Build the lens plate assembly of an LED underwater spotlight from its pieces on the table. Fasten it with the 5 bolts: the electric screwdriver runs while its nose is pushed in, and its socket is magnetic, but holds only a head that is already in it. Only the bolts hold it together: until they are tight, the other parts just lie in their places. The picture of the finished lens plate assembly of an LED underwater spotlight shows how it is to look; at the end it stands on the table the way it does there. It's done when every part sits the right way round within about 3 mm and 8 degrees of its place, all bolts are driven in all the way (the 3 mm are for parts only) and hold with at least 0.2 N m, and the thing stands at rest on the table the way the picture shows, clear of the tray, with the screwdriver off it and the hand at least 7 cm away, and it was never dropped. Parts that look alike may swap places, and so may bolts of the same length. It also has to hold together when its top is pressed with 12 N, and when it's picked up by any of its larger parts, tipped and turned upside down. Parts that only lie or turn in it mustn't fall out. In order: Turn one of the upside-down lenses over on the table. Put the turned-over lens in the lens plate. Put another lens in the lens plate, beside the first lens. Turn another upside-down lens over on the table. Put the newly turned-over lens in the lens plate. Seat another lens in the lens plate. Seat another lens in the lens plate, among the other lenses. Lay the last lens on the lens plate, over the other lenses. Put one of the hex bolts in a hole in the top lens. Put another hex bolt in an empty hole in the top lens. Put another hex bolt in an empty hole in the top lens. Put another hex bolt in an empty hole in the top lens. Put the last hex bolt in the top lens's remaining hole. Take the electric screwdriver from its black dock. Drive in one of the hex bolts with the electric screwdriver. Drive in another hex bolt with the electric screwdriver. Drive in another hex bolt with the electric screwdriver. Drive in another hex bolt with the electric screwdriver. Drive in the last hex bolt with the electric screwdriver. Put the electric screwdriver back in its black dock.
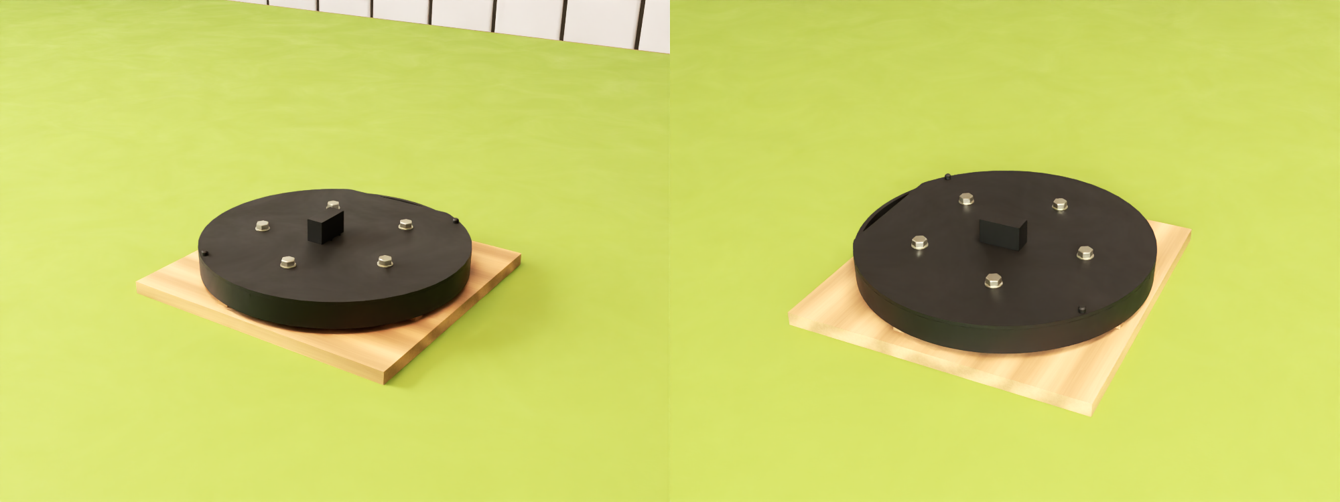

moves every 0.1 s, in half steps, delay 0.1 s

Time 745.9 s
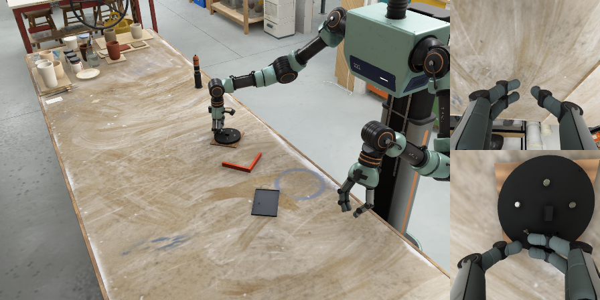C535 R476771683501600506472506404007t500487629i512512630m488512631e554697687 L579720483473593474562496422017t500518646i512484646m488484646e662707513

hold
hold
Rt500499501
R500498500
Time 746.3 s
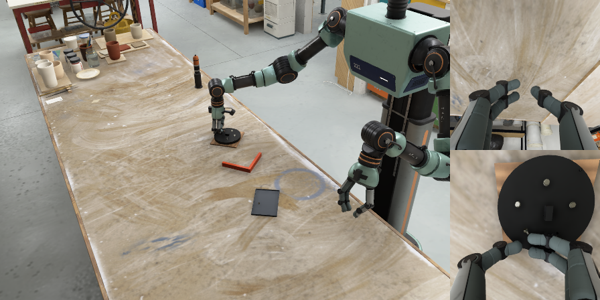C535 R476771683501600506472506404007t500487629i512512630m488512631e554697687 L579720483473593474562496422017t500518646i512484646m488484646e662707513

hold
R499496497
R501494498
R500492500
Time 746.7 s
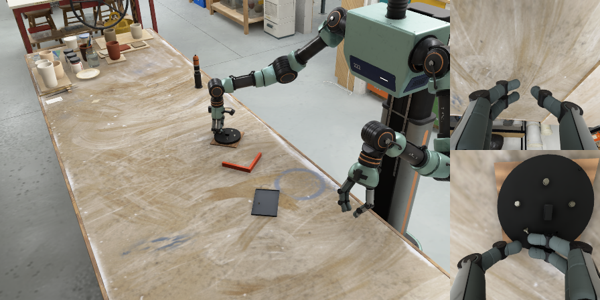C535 R476770683501600506472506404008t500487630i512512630m488512631e553697687 L579720483473593474562496422017t500518646i512484646m488484646e662707513

R502490501
R502488501t500500499
R504488501
R504490501
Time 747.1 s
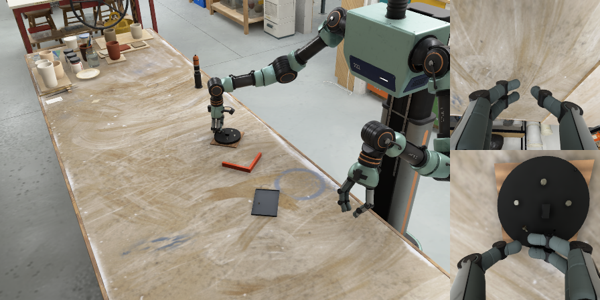C535 R476769683501600505472506404008t500486630i512512630m488512631e553697687 L579720483473593474562496422017t500518646i512484646m488484646e662707513

R502494501
hold
hold
hold
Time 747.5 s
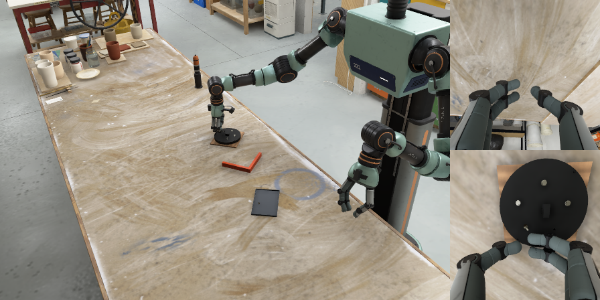C535 R476768683501600506472506404008t500487629i512512630m488512631e554697688 L579720483473593474562496422017t500518646i512484646m488484646e662707513

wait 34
R502498501500502500500
R506496502500516500500
R509496505500530500500
R511498506500538500500
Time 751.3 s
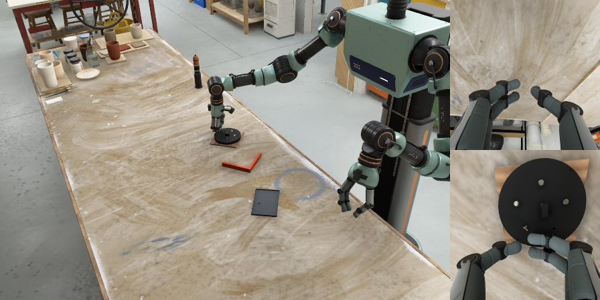C535 R476768683501600505465506407008t500487629i512512630m488512631e554697688 L579720483473593474562496422017t500518646i512484646m488484646e662707513

R509500505498536499500
R507502504500534500500
R506506506500528500500
R507506504500522500500
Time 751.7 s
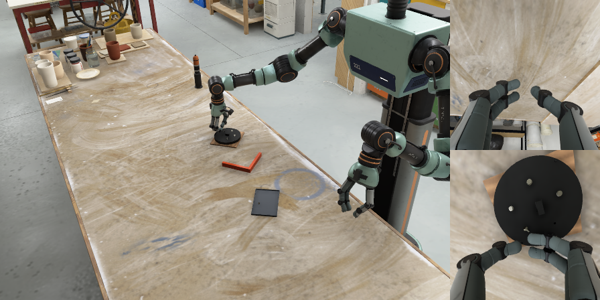C535 R477768684503600505443505418008t500487629i512512630m488512631e554697689 L579720483473593474562496422017t500518646i512484646m488484646e662707513

R506506502500514500500
R503504499
hold
R502500501
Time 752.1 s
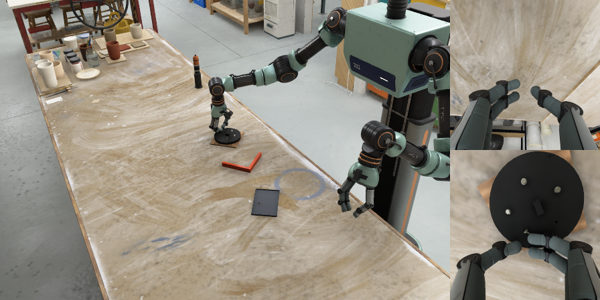C535 R478770684503600504436506423008t500487629i512512630m488512631e554697689 L579720483473593474562496422017t500518646i512484646m488484646e662707513

R502500501
hold
hold
R503498499
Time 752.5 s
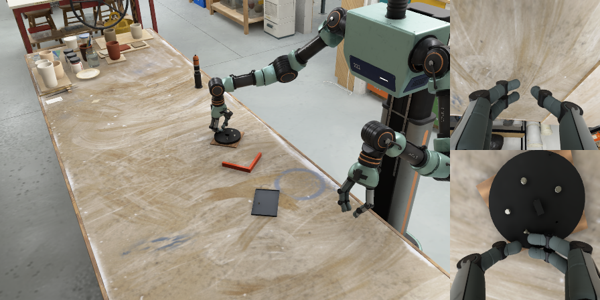C535 R478770684503600504436506423008t500487629i512512630m488512631e554697688 L579720483473593474562496422017t500518646i512484646m488484646e662707513

R503500499
hold
hold
Ri500500501
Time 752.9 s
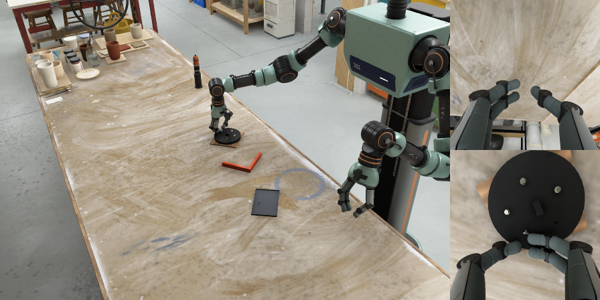C535 R478771684503600504436505423008t500487629i512512630m488512631e554697688 L579720483473593474562496422017t500518646i512484646m488484646e662707513

hold
hold
hold
hold
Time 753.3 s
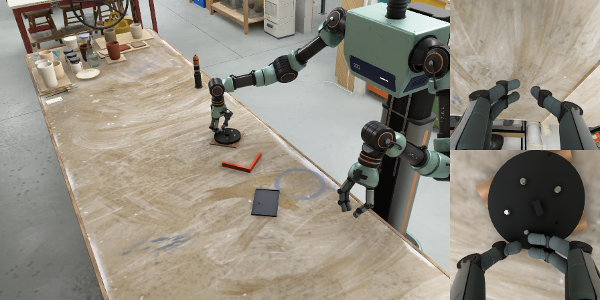C535 R478771684503600504436506423008t500487629i512512631m488512631e554697688 L579720483473593474562496422017t500518646i512484646m488484646e662707513

R501498503
hold
R502498501
hold
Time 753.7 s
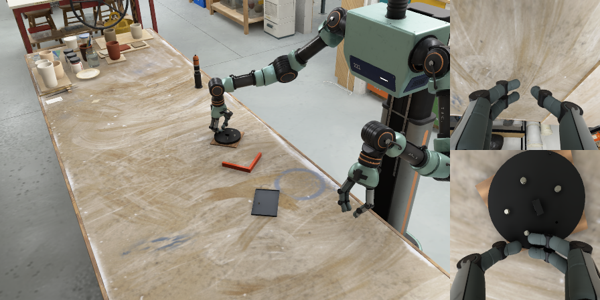C535 R478771684503600504436505423008t500487629i512512631m488512631e554697688 L579720483473593474562496422017t500518646i512484646m488484646e662707513

R502498501
hold
hold
R500498500
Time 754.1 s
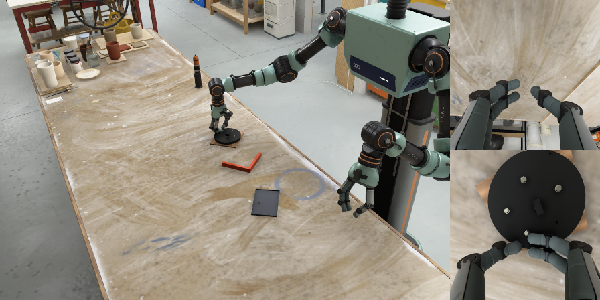C535 R478771684503600504436506423008t500487629i512512631m488512631e554697688 L579720483473593474562496422017t500518646i512484646m488484646e662707513

hold
R500496500
hold
R500496500
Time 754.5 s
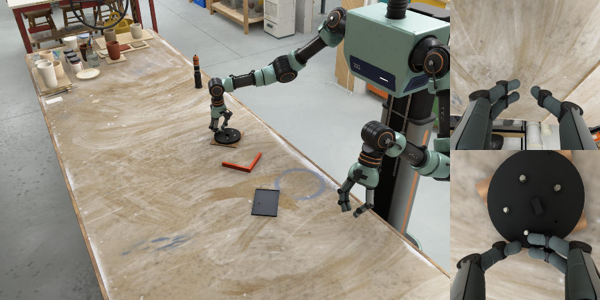C535 R477771684503600504436505423008t500487629i512512631m488512631e554697688 L579720483473593474562496422017t500518646i512484646m488484646e662707513

R500494500
R498492499
R500488500
R502488501
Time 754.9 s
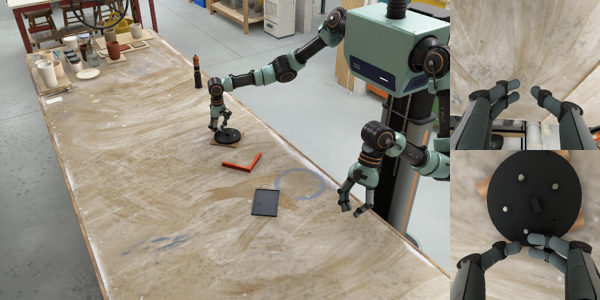C535 R477770684503600504436505423008t500487629i512512631m488512631e553697688 L579720483473593474562496422017t500518646i512484646m488484646e662707513

R504488499
R504490499
hold
R502496501
